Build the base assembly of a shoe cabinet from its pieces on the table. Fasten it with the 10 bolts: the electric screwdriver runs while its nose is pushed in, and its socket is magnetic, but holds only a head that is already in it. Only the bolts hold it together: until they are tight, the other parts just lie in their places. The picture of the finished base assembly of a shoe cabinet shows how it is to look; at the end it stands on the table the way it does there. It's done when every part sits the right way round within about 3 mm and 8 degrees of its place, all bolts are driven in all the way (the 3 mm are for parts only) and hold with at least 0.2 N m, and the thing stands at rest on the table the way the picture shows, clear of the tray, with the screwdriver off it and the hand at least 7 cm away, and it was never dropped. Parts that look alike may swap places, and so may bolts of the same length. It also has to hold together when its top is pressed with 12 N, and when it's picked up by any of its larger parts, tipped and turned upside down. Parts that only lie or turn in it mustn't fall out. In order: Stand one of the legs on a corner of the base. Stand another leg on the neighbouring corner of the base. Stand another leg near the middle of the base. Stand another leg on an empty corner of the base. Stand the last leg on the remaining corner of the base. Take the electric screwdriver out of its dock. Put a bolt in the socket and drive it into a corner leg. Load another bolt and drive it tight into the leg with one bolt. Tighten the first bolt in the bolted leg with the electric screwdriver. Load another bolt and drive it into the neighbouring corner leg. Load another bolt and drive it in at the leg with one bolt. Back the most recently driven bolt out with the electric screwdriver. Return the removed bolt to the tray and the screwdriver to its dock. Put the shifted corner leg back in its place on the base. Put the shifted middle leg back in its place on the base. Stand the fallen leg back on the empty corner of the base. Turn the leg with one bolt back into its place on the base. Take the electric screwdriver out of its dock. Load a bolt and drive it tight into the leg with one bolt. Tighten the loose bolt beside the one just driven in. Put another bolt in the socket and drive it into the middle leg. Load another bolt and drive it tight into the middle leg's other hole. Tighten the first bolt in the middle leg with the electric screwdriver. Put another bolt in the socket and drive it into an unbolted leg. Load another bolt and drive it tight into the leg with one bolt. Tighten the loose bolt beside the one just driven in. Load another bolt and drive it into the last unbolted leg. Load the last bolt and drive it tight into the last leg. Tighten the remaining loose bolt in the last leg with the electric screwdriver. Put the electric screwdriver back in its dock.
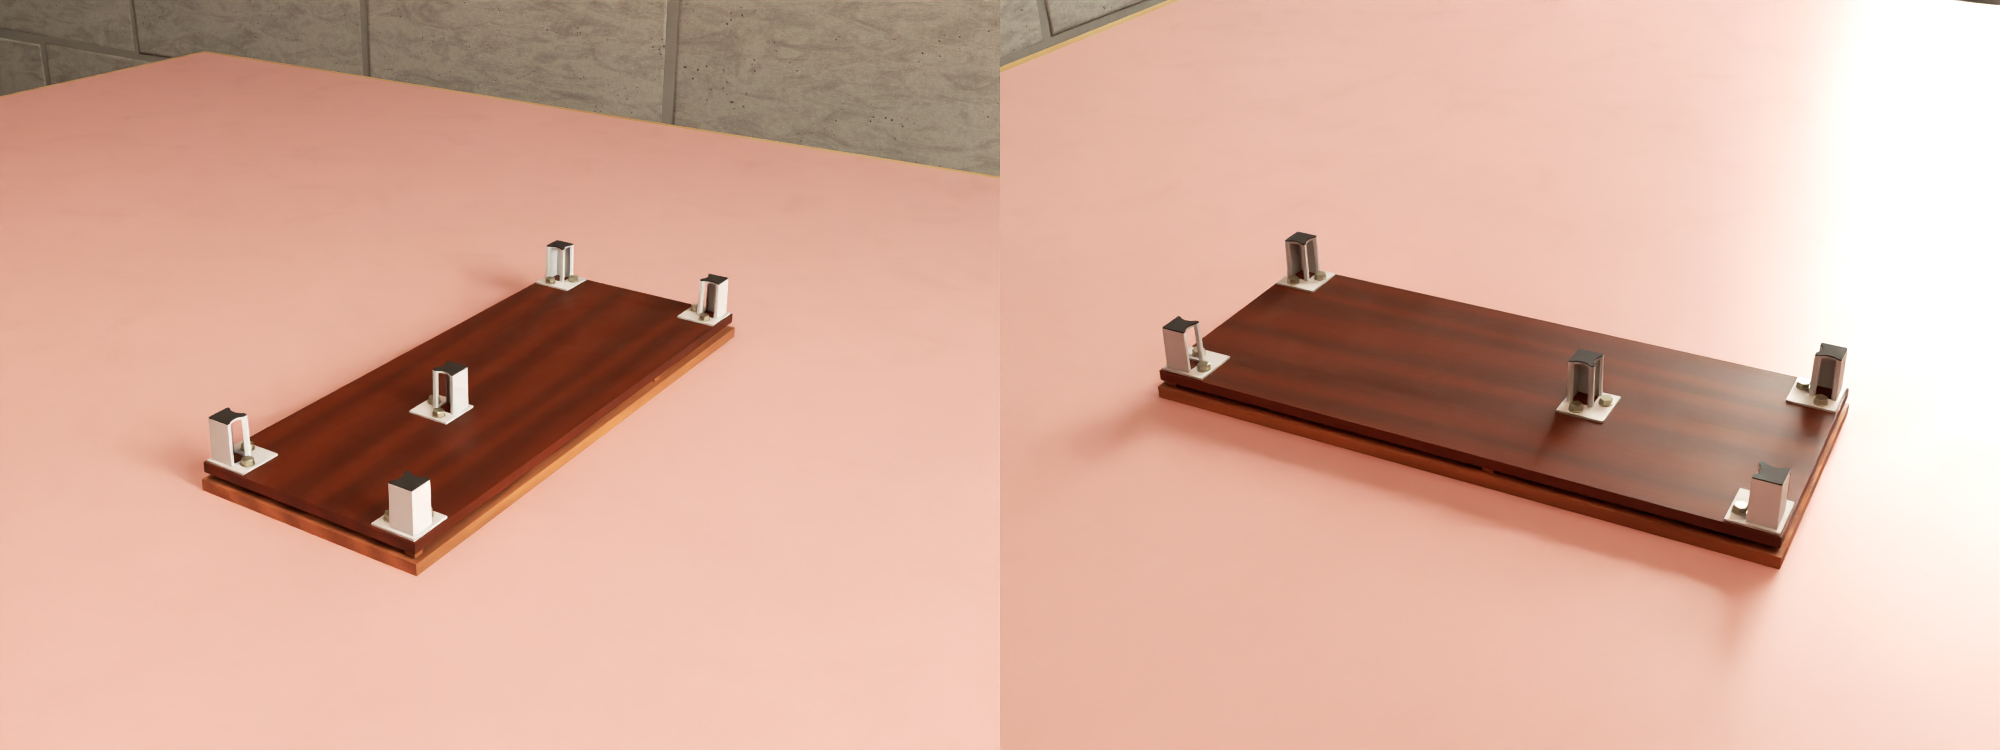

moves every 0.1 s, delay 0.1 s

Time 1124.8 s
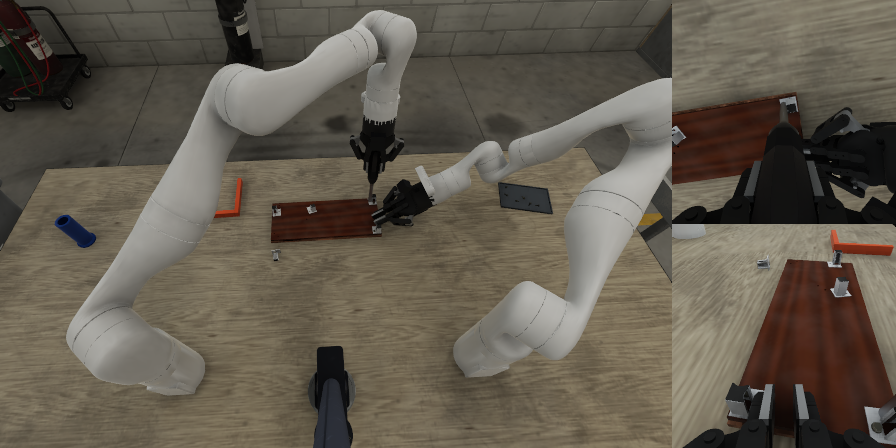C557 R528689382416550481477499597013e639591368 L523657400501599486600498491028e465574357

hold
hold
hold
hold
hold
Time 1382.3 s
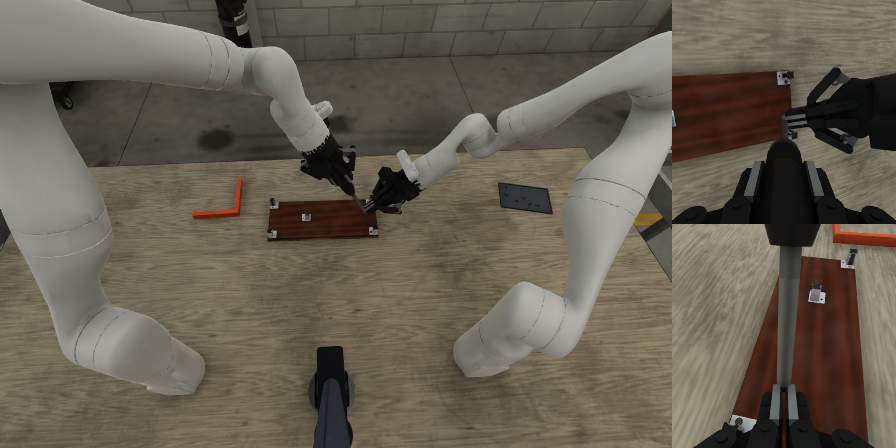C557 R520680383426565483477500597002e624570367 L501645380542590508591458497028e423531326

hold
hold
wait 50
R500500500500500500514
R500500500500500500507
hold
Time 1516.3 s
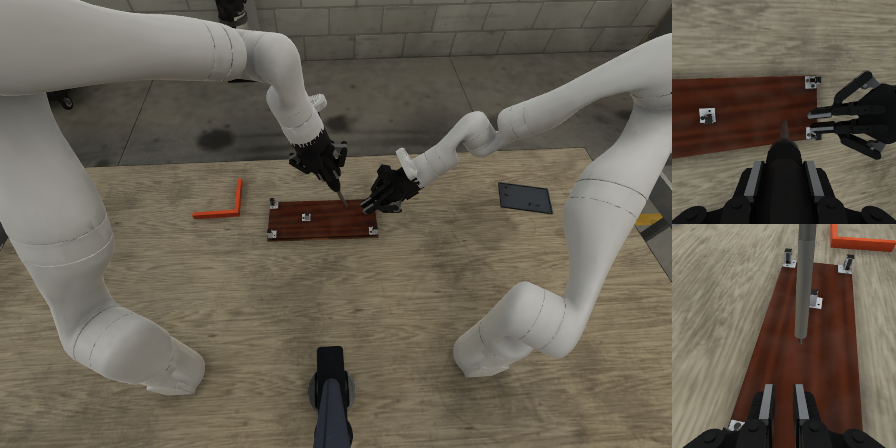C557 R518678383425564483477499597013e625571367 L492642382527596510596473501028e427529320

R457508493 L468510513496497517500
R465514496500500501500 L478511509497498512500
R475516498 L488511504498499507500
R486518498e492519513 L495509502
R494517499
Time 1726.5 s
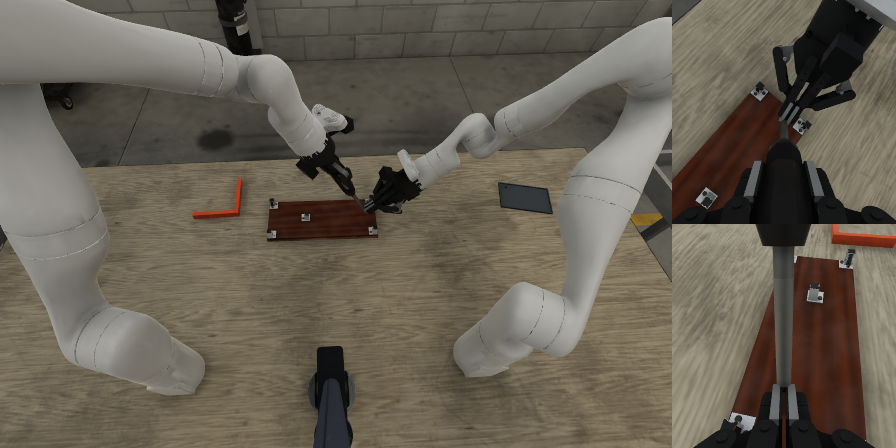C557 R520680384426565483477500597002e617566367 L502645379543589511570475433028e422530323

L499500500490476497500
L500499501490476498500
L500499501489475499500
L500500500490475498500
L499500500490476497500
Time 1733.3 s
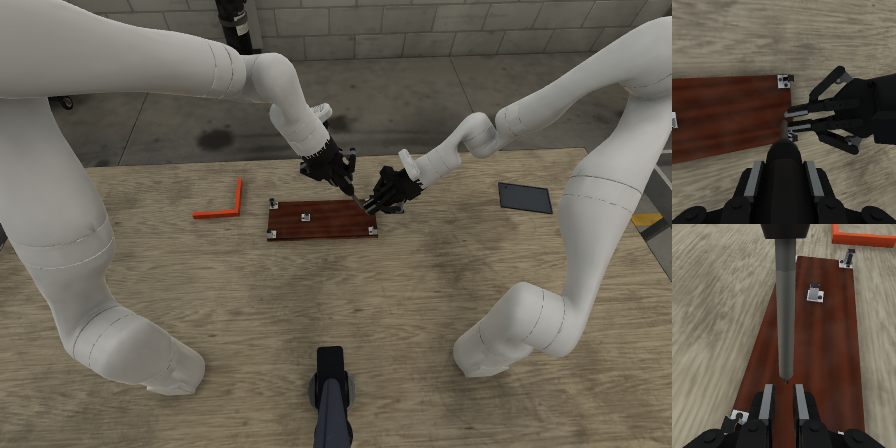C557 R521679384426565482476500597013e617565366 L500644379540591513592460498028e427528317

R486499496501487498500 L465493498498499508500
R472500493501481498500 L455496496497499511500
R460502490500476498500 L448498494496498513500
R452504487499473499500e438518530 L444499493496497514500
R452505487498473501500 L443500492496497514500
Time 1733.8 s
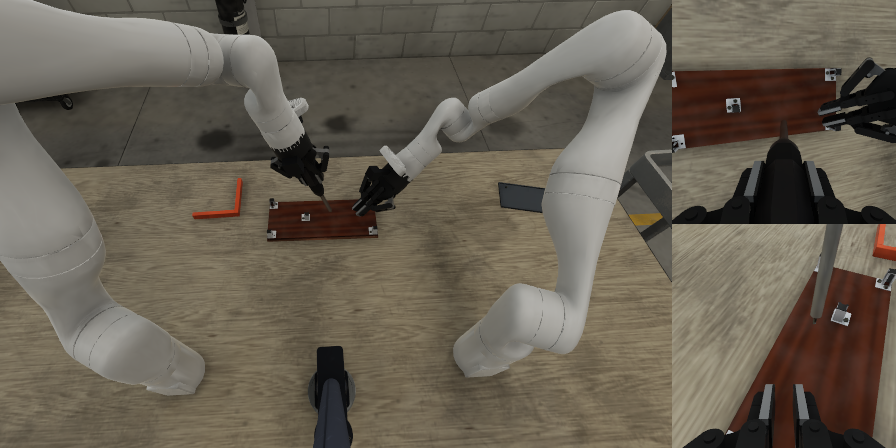C557 R511679381435567465452499588013e602566374 L481642377526596510596474501028e424526311

R457507489497476502500 L447503493496498513500
R464512492497480503500 L454506494496498512500
R474515494498486503500 L465510496497499510500
R485518496498493502500 L476512498498499507500
R494517499499497501500 L486512499
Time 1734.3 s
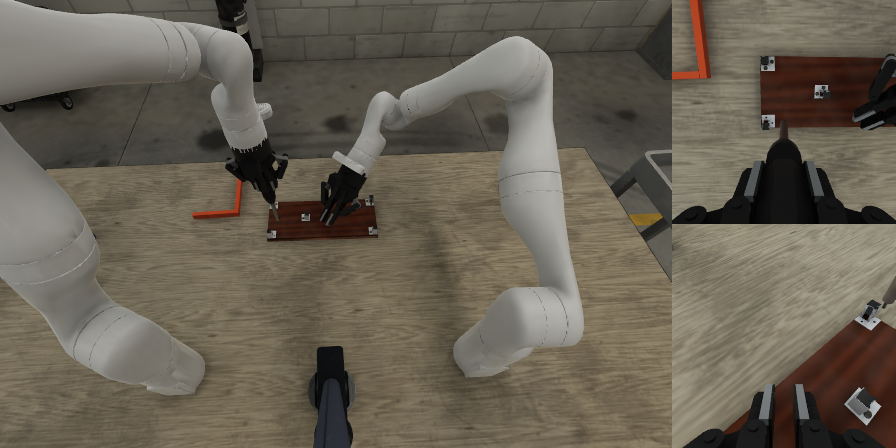C557 R491683376452563439421500562013e576583387 L456644374505600505600495506028e422525309

R499515499 L494509499500500502500
R499510499 L499505499
R500506501 L501501500
R500503501
R500503501
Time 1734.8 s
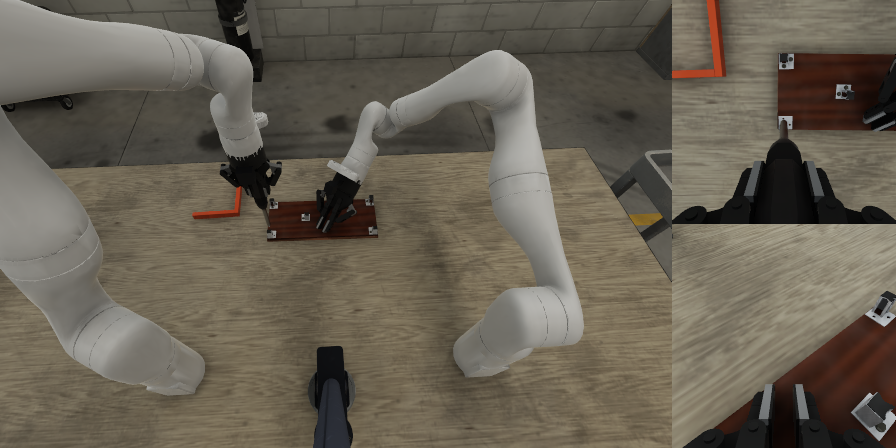C557 R489690375453562437420500559013e574589389 L452648374501600504600499506028e423526311

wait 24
L500501500
L500503500
L499505499
L499507499
L500509499
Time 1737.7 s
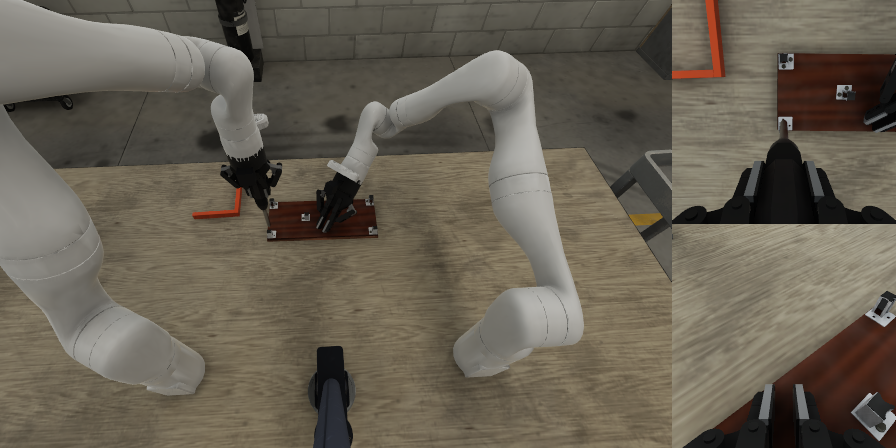C557 R489690375453562437420500559013e574589389 L452650374501600504600499506028e424526312

L500509500
L500507499
L500505499
L500503499
L500502500
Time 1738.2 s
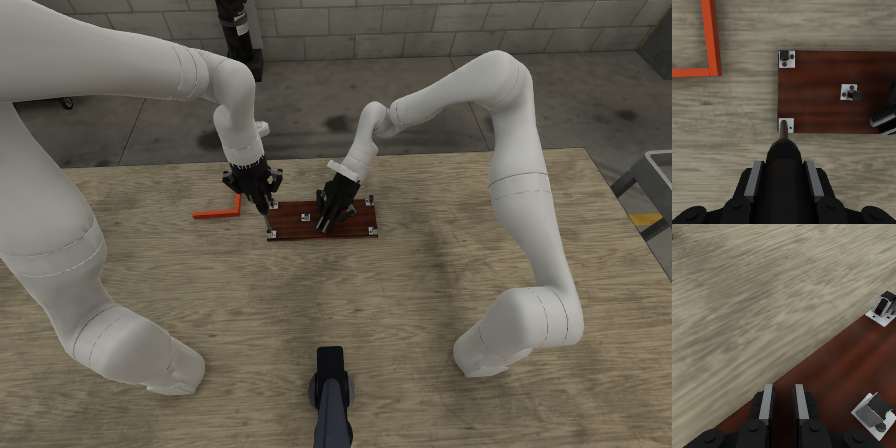C557 R489690375453562437420500559013e574589389 L452654373501600504600499506028e425527314

L500501500
L500501500
L500501500
L500502500
hold
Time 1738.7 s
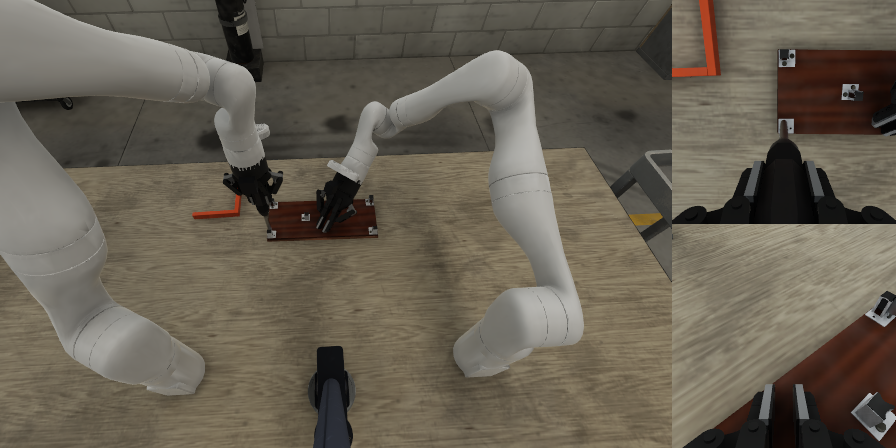C557 R489690375453562437420500559013e574589389 L452655373501600504600499506028e425527314

L499500499
hold
L500499499
L501499499
L502499500
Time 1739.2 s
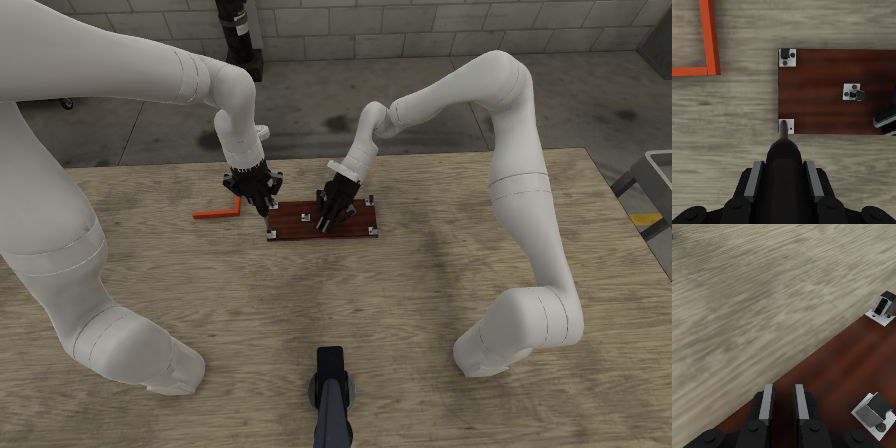C557 R489690375453562437420500559013e574589389 L452655373501600504600499506028e425527314

L501499501
L499499502
hold
L499500501
hold
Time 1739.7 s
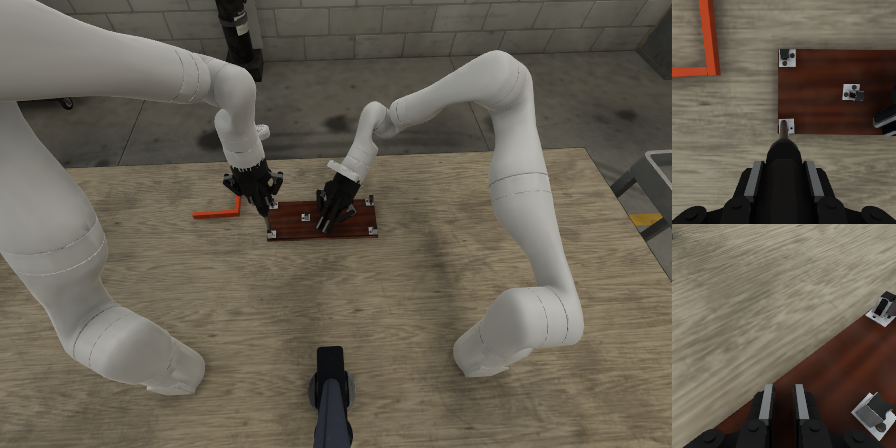C557 R489690375453562437420500559013e574589389 L452655373501600504600499506028e425527314

L500501499
hold
hold
L500500500
hold
hold
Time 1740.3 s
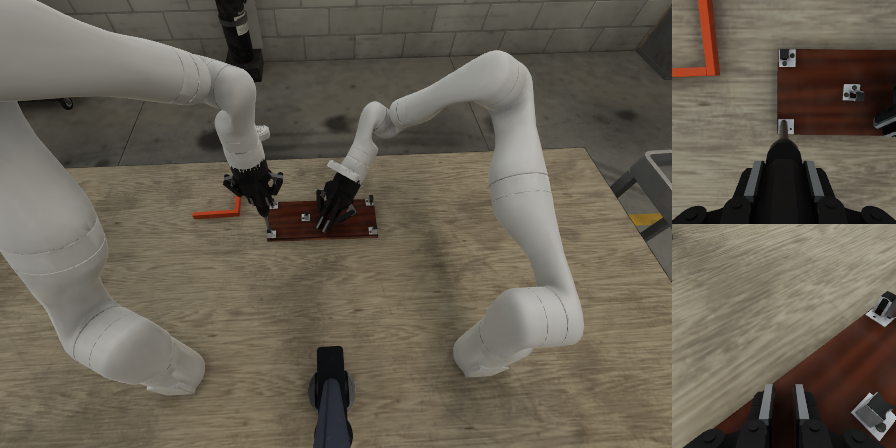C557 R489690375453562437420500559013e574589389 L452656373501600504600499506028e425527315

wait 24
L500500499
L499502499
L499504498
L499505499
L499505499
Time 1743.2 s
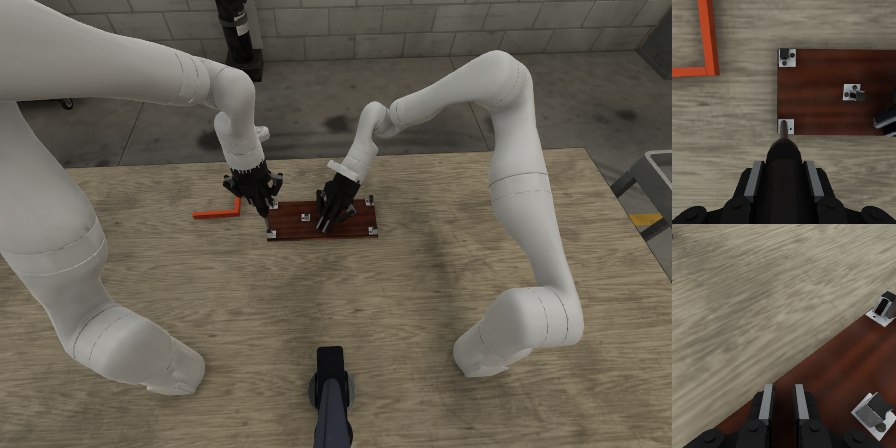C557 R489690375453562437420500559013e574589389 L452656373501600505600498506028e425527314

hold
L499505499
hold
L499504498
hold
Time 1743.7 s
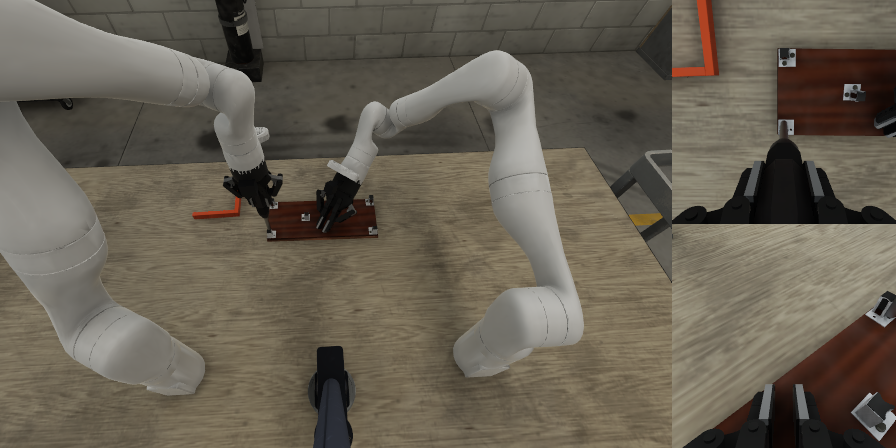C557 R489690375453562437420500559013e574589389 L452657373501600505600498506028e425527314

L500504498
L501504499
hold
L500504500
hold
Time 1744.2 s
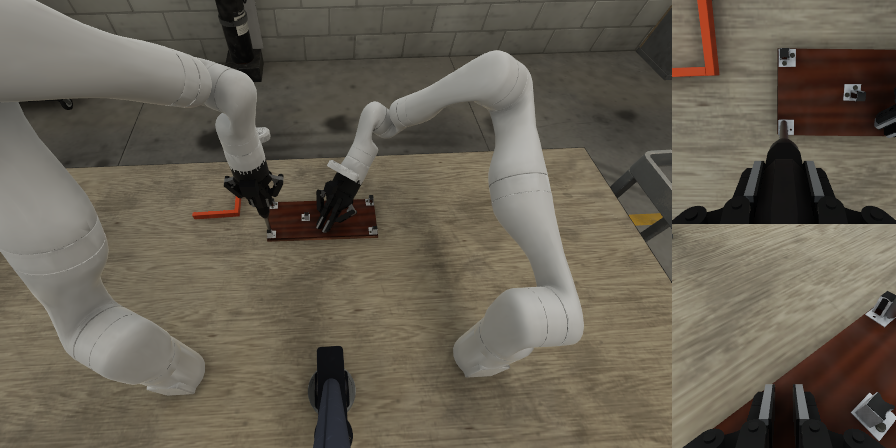C557 R489690375453562437420500559013e574589389 L452657373501600505600499506028e425527314

hold
hold
hold
L500502499
L500499500
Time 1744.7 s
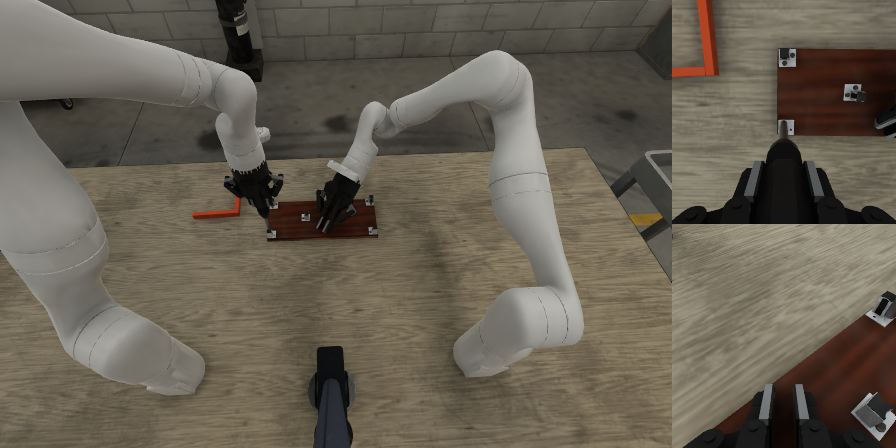C557 R489690375453562437420500559013e574589389 L452657373501600505600499506028e425527315

L501498500
hold
hold
hold
hold
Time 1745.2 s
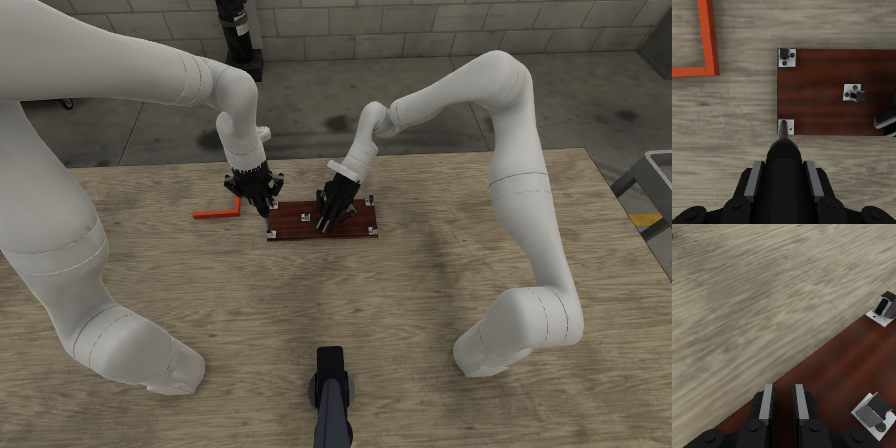C557 R489690375453562437420500559013e574589389 L452656373500600505600499506028e425527315

hold
hold
hold
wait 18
L500499500
L500498500
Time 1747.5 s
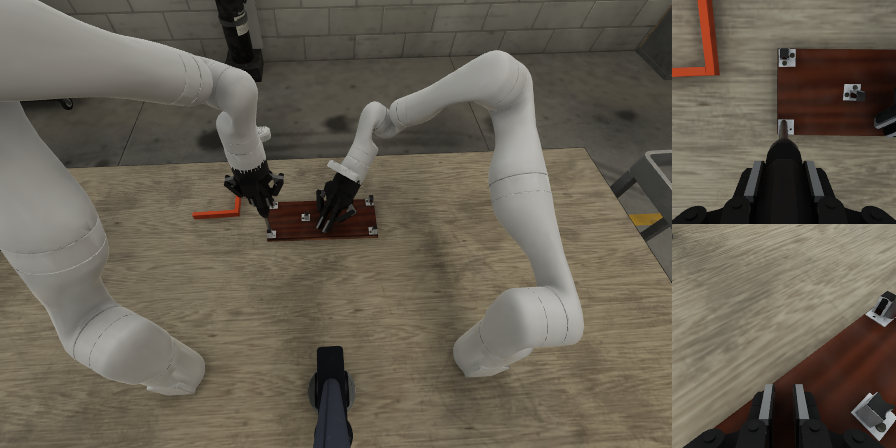C557 R489690375453562437420500559013e574589389 L452656373500600505600499506028e425527315

L500497501
L500494501
L500491502
L499489502
R501502501 L499489502
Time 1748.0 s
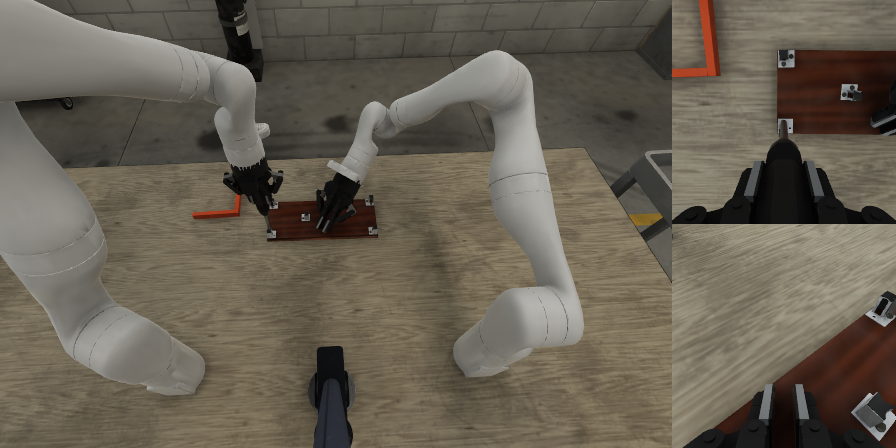C557 R489690375453562437420500559013e574589389 L452654373501600504600499506028e425527314

R501499502 L500487502
R503494504 L500488501
R505486507 L500491501
R509482510 L501494500
R515482512501501499500
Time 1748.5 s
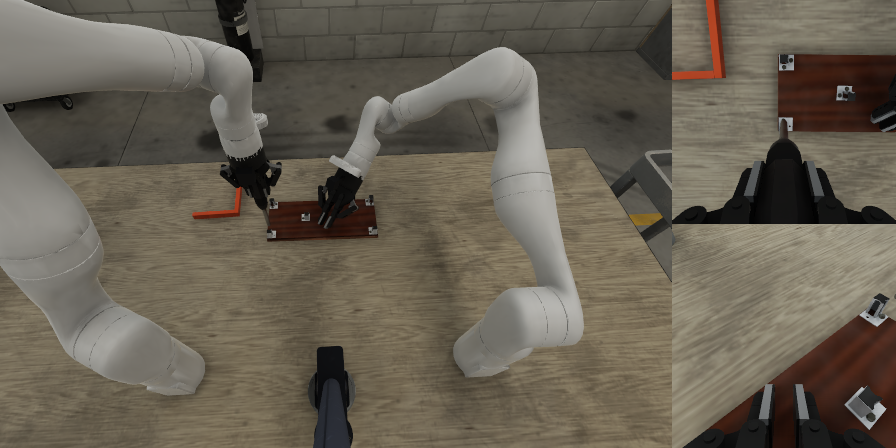C557 R491686377453562437420500560013e575587389 L452649374501600504600499506028e423526311

R525485515502501497497
R534489515503502495500e512478490
R543494514504502493500
R551497513505503491500
R555499513506504490500
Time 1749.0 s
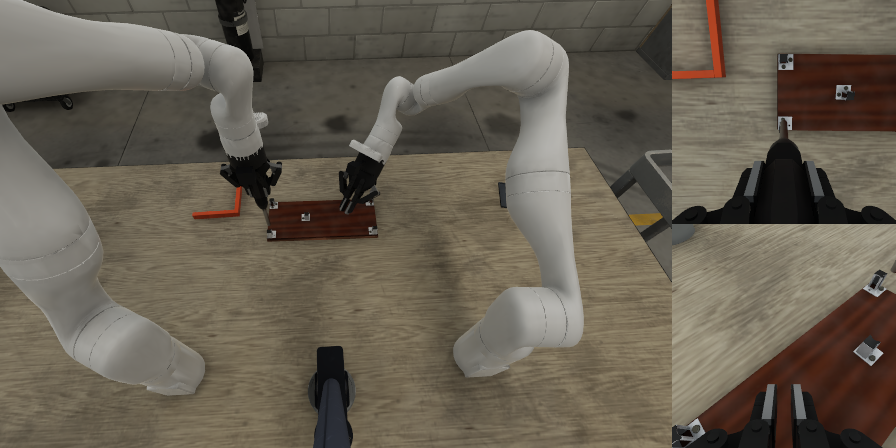C557 R511680385457571443423504563010e583575382 L453648374501600504600499506028e423526311

R556500513506504491500
R556500513506504491500
R556499514506504491500
R554499513507504491500
R555501512507504490500
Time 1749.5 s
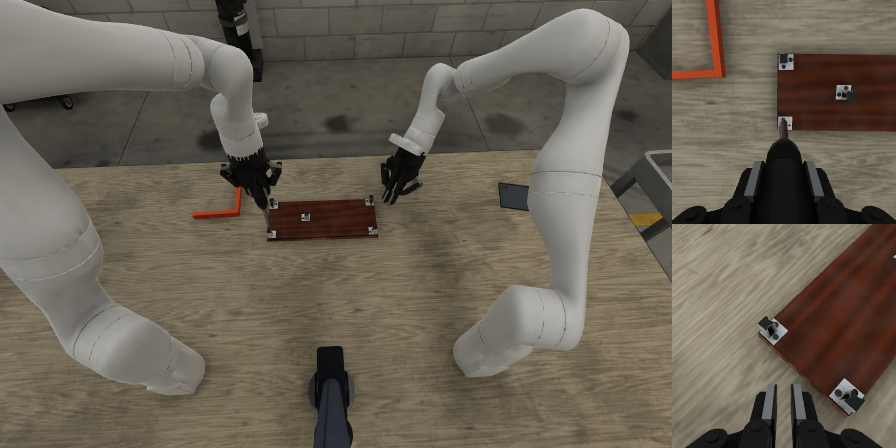C557 R540680392466583456429508570010e594563373 L452648374501600504600499506028e423526311

R555502511506504490500
R555501513507504491500
R554501513507505492500e510486485
R554500514507505492500
R555500515507505491500
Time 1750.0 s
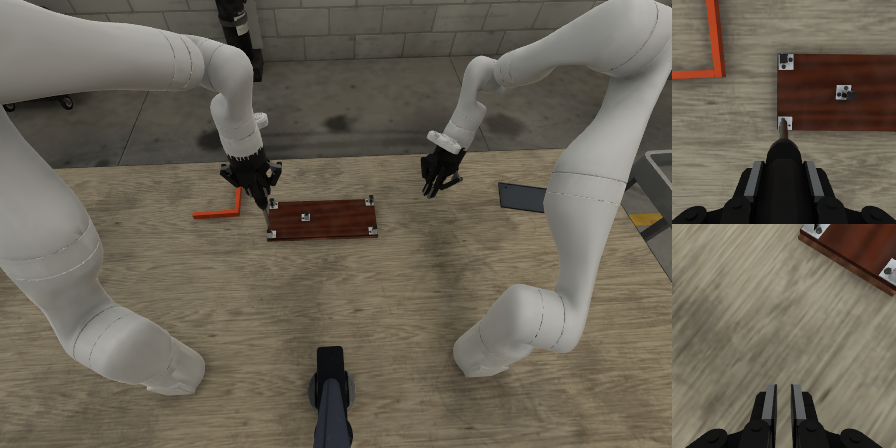C557 R570681399476592469437510577010e601556365 L452648374501600504600499506028e423526311

R556499515507505491500
R556499515508505492500
R556499514508505492500
R555499515508505492500
R554500515508505493500
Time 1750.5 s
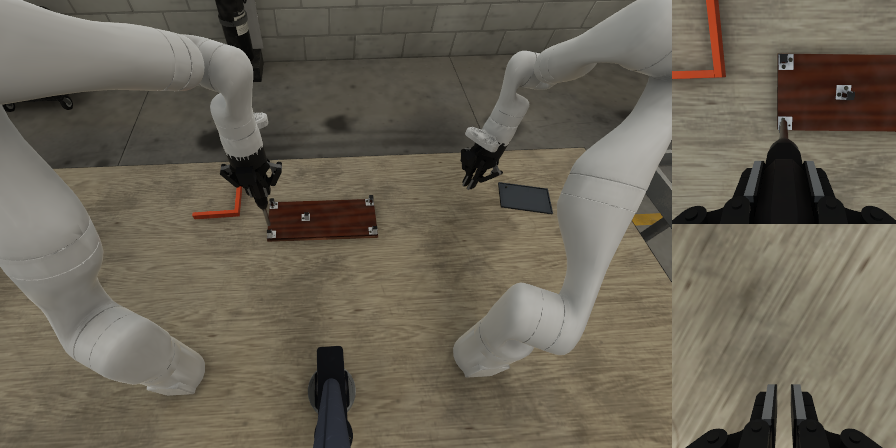C557 R599680406488598484446507584010e608552359 L452648374501600504600499506028e423526311

R554499515508505493500
R551500514508505493500
R545503513507505493500
R538508510506504495500e506502499
R527514507505503496500
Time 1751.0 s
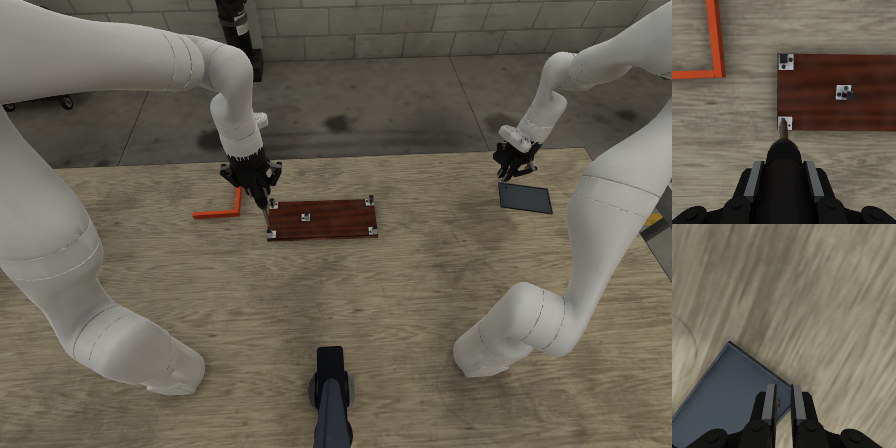C557 R623681413498600496454502589010e613552356 L452648374501600504600499506028e423526311

R517519504
R507518503
R503515501501500499500
R501508501
hold
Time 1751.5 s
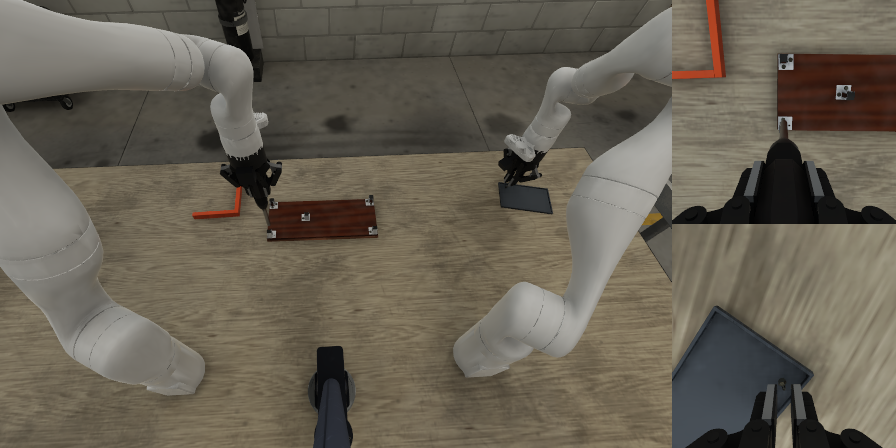C557 R630689415501600500456500590010e616556358 L453648374501600504600499506028e423526311

hold
hold
hold
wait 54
R500499500500498500500
R500497500500495500500
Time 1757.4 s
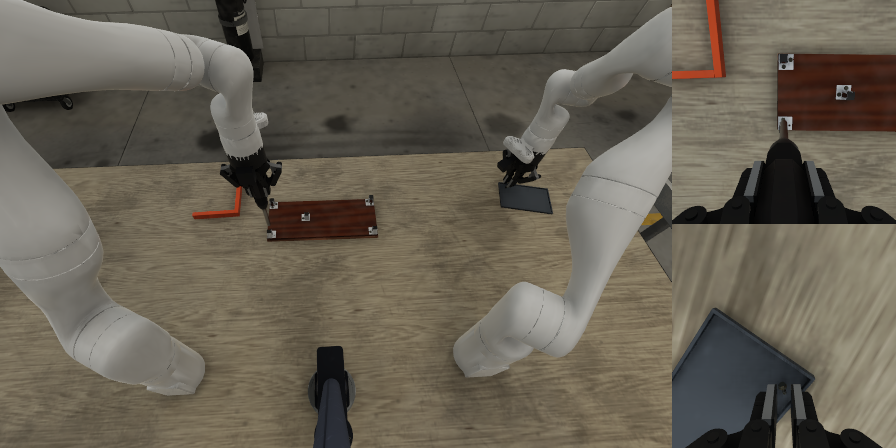C557 R630690415501600500455500590010e616556359 L452648374501600504600499506028e423526311

R501496500500490500500
R501497500500486500500
R501501499500487500500
R500504500500491500500
R500504499
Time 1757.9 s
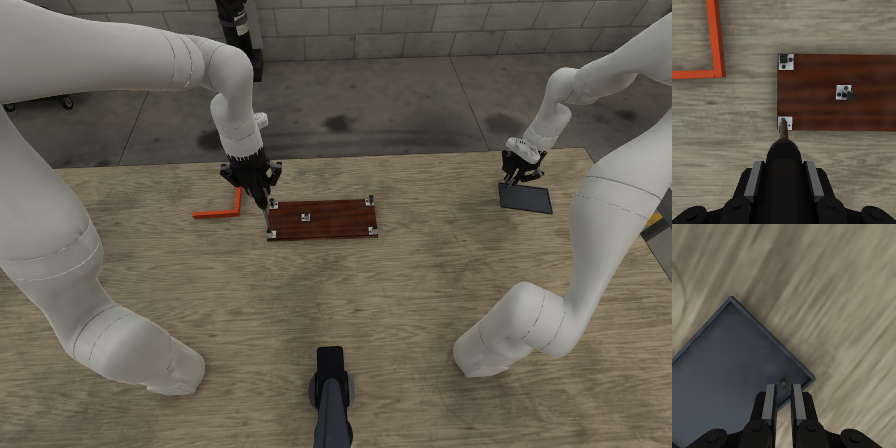C557 R630688415501600501440500580010e618556357 L452648374501600504600499506028e423526311

R500502500500498500500
R500500500
hold
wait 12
R500499500
R500495500
